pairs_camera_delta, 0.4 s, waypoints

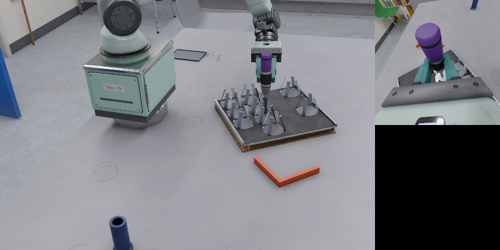R 241 -147 1414, -9 88 -47, -99 -2 16, 33. Camera 812, -7 -85 -52

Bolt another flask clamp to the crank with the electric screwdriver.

position x=+3 y=+13 z=+10 rotation rx=+0.5 ry=-0.3 rz=-0.2 grip=-33
